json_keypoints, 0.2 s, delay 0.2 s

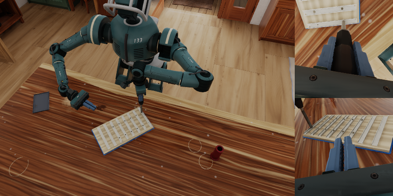R 430 -110 83, 17 97 -18, 98 -17 1, 4. L 331 141 169, 1 0 -100, -87 -50 -1, 28. Base. Camera 978 407 1072, -57 -20 -80, -32 95 -1
{"right": {"points": [409.3, -226.3, 104.4, 418.2, -108.0, 82.8, 441.8, -112.2, 82.9]}, "left": {"points": [330.1, 140.9, 289.2, 309.7, 128.8, 169.0, 351.7, 153.1, 169.3]}, "base": [0.0, 0.0, 0.000]}

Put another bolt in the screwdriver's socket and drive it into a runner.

{"right": {"points": [409.4, -226.3, 104.2, 416.9, -107.7, 82.7, 443.4, -112.5, 82.8]}, "left": {"points": [330.2, 141.8, 283.2, 321.3, 136.2, 163.2, 338.6, 146.2, 163.1]}, "base": [0.0, -0.1, 0.000]}
